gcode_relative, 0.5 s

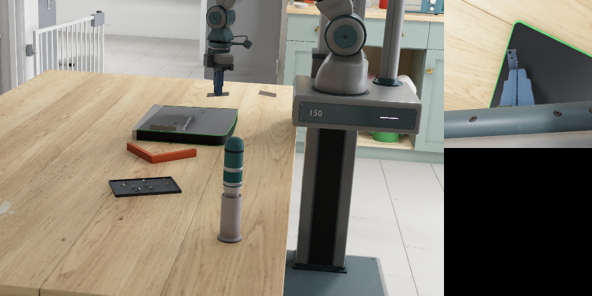R -18 -357 90, -1 0 -100, 87 49 -1, 0. Base. Camera 2161 -149 581, -95 -8 -29, -10 99 4

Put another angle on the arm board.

G91 G1 X22.8 Y-6.5 Z-24.6 A-0.3 B-0.2 C10.6 S0.0
